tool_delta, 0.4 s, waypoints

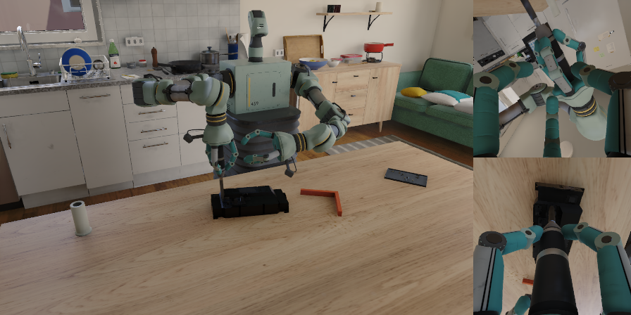R -52 461 950, 6 100 3, 25 -4 97, 23, tips 0 -20 145, 18 10 146, -15 8 145. L 33 420 969, -98 15 -15, 15 2 -99, 54, tips 0 35 147, 30 -17 147, -30 -17 147. Base. Camera 625, 0 41 91, 100 1 0

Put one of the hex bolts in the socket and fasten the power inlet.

R500500504500500500486t501520490i474483482m523486484 L500500500500500500501t500500500i500500500m500500500 B500500500
